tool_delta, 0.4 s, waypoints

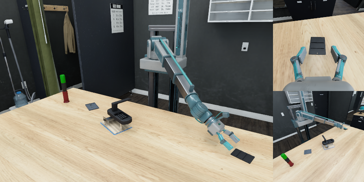R 466 574 759, 59 49 -64, -72 -5 -70, 76. Base. Camera 1378, -1 35 93, 100 2 0

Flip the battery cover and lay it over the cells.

R500497510500502507500 B500500500
